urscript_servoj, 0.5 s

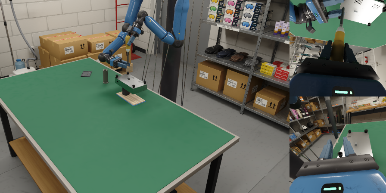R joints -5 15 47 80 -100 61, 404 27 211, -32 95 -8, 95 32 0, 36. L joints -43 -7 138 -24 -99 31, 408 34 387, 62 -2 -79, 3 100 -1, 39. Torso joints 844. Base. Camera 1559 1483 965, -60 -64 -48, -75 67 3
servoj([-0.0808, 0.2647, 0.8275, 1.3881, -1.7489, 1.0708]) # right
rq_move(159) # right
servoj([-0.7472, -0.1187, 2.4001, -0.4186, -1.7306, 0.5373]) # left
rq_move(150) # left
set_torso([0.844])
set_base([0.000, 0.000, 0.0000])

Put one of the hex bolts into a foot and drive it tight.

servoj([-0.0680, 0.1792, 1.1126, 1.1452, -1.6993, 1.2173]) # right
servoj([-0.7496, -0.1710, 2.3444, -0.4152, -1.6324, 0.5836]) # left
rq_move(255) # left
set_base([0.000, 0.000, 0.0001])
